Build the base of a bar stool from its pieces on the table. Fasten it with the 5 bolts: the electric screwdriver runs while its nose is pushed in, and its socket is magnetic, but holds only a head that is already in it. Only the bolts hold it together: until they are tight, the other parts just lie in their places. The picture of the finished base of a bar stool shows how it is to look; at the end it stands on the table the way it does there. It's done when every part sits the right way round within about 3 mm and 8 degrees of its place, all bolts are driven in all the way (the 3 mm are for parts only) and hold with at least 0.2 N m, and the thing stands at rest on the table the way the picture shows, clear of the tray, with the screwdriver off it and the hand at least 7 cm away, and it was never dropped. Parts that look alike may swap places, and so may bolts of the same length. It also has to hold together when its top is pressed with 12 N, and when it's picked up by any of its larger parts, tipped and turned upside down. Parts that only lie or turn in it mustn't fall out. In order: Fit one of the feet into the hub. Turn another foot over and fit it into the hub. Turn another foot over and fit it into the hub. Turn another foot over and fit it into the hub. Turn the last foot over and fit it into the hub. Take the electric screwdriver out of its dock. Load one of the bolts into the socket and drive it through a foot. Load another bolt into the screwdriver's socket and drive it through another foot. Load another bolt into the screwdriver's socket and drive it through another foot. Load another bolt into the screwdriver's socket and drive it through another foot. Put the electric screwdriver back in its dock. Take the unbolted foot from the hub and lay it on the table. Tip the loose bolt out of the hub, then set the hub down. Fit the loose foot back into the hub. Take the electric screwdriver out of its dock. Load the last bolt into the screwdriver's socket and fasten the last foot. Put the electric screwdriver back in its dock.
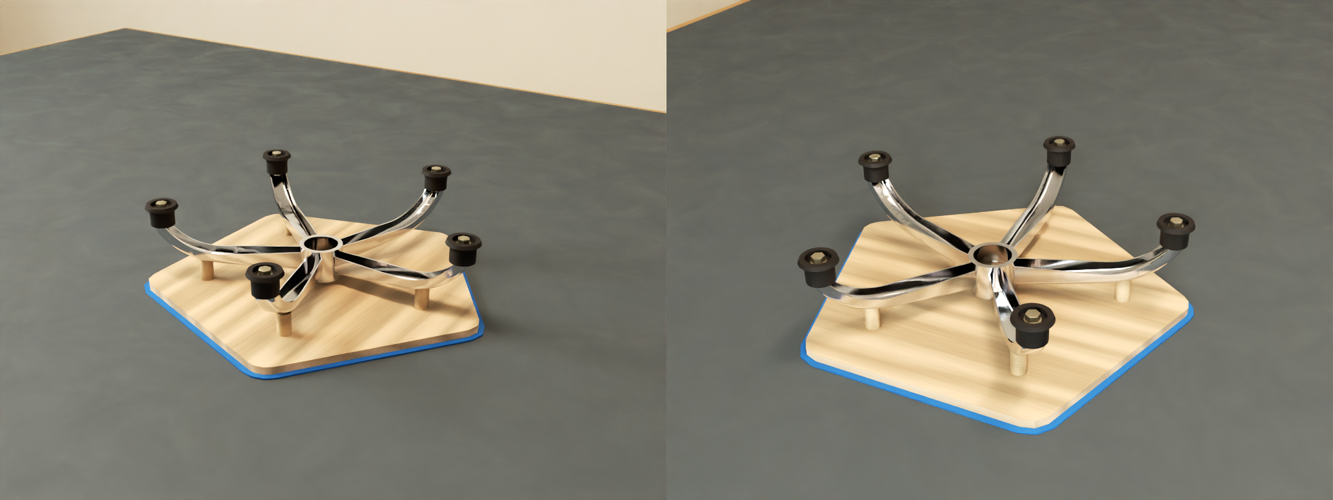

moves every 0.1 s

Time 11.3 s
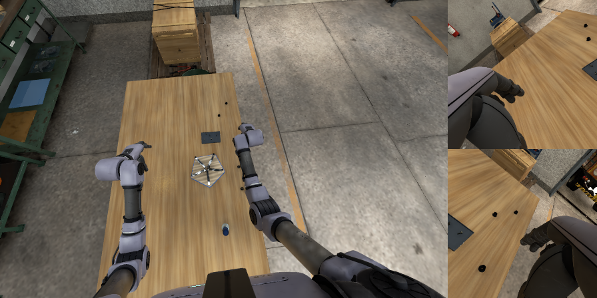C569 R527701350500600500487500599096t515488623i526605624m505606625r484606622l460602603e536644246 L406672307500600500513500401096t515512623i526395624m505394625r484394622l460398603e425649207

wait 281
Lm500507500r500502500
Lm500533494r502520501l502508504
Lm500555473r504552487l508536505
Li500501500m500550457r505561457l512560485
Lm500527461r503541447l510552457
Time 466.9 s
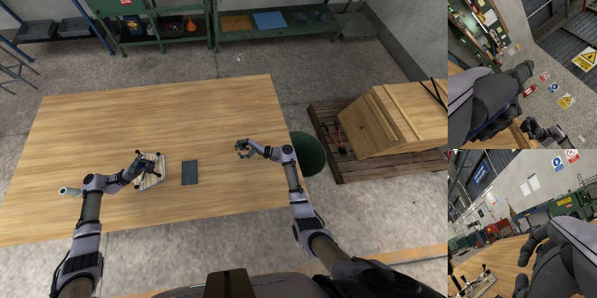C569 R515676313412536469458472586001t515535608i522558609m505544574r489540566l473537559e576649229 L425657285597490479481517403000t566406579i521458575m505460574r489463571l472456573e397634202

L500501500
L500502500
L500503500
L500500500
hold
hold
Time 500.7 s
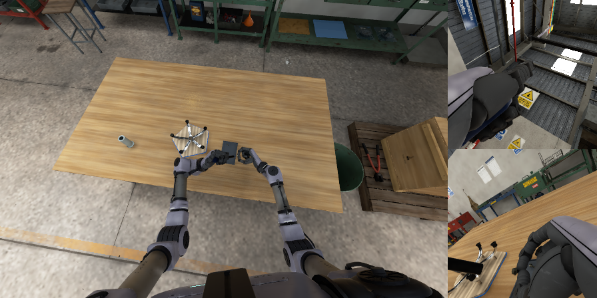C569 R522693316408538514514497599000t515540608i521552609m505544567r488541560l473539554e568648210 L506642287578466448479564426000t566406579i521458574m505460573r489463571l472456573e459645222

R495488496496506503500
R495489497
R496493498500501501500
R498497499
R499498500
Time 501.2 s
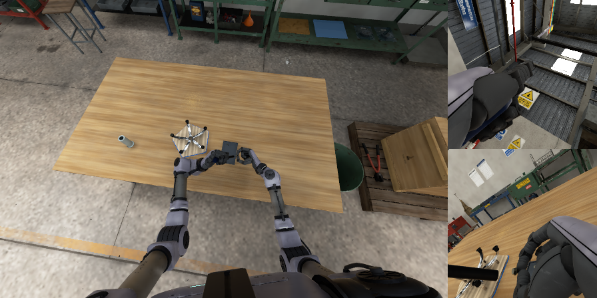C569 R520690315408536517518500598000t515540608i521552609m505544567r488541560l473539554e564648205 L506642287578466448479564426000t566406579i521458574m505460573r489463571l472456573e460645222

hold
hold
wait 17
Rt501502500
hold
hold
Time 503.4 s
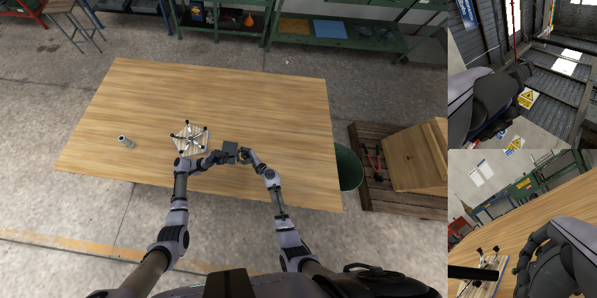C569 R520689315408536517518500598000t515540608i521552609m505544567r488541560l473539554e564648205 L506642287578466448479564426000t566406579i521458574m505460573r489463571l472456573e460645222

Ri499495497
hold
hold
Rt501503499
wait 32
R498499500499497498500
R496499499497493497500
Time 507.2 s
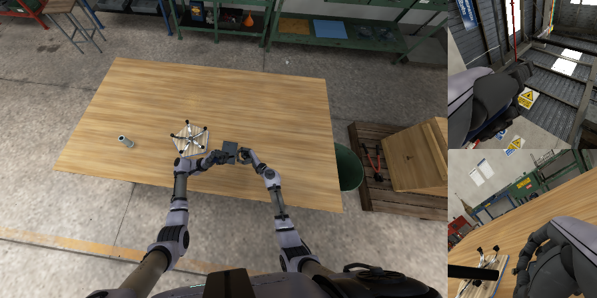C569 R520689315408537515516500599000t515540608i521551609m505544567r488541560l473539554e564648205 L506642287578466448479564426000t566406579i521458574m505460573r489463571l472456573e460645222

R493497498496491496500
R491497497496489495500
R492497497497492496500
R496496499498496498500
R498497499
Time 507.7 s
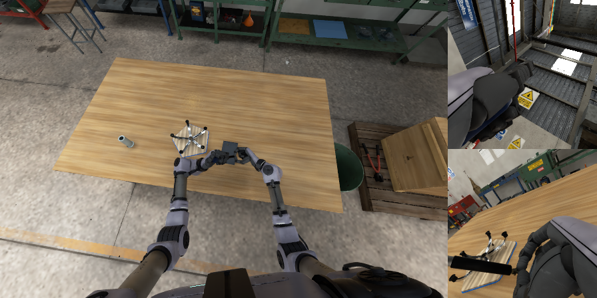C569 R516688313410543500503506600000t515540608i521551609m505544567r488541560l473539554e562649209 L506642287578466448479564426000t566406579i521458574m505460573r489463571l472456573e460645222

hold
hold
hold
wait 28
R500499500
R500498499
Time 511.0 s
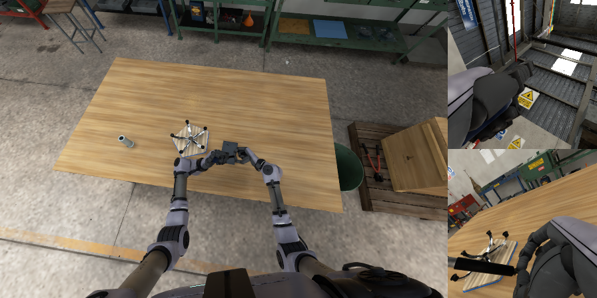C569 R516687313410543500502506600000t515540608i521551609m505544567r488541560l473539554e562649209 L506642287578466448479564426000t566406579i521458574m505460573r489463571l472456573e460645222

hold
R499500500
R499500500499498499500
R500500500497494498500
R501499501496493498500
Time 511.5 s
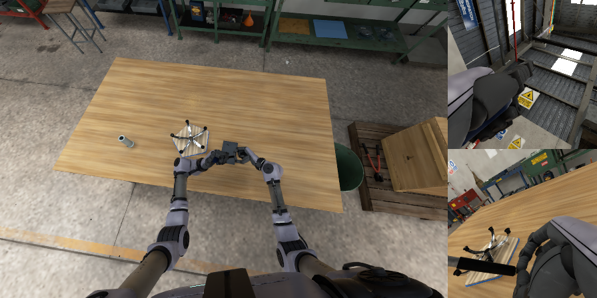C569 R516687312411545494497508600000t515540608i521551609m505544567r488541560l473539554e562649210 L506642287578466448479564426000t566406579i521458574m505460573r489463571l472456573e460645222

Lr500499495
R501500501502502501500m500500499
R500501499506509503500t501504499i499494496r500500499l500500499
R500501498507513505500t501505498i499494495m500501498r500501498l500501498 Li500500496
R499501498506511505500t501504498m500501498r500501498
